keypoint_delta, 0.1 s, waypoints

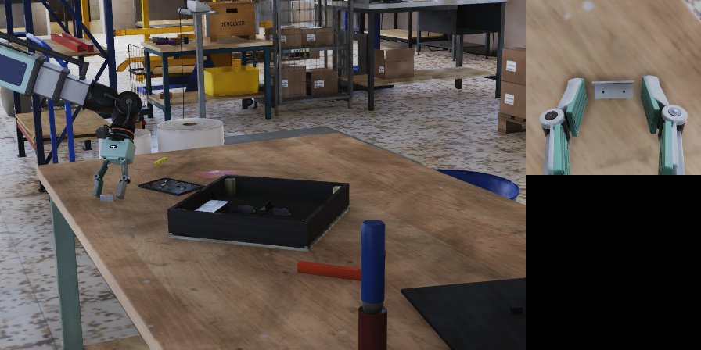R -392 563 2078, -17 82 -55, -96 -1 28, 50. Base. Camera 583, -1 25 97, 100 2 0

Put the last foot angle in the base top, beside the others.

R500501499461500513539501491 B500500500
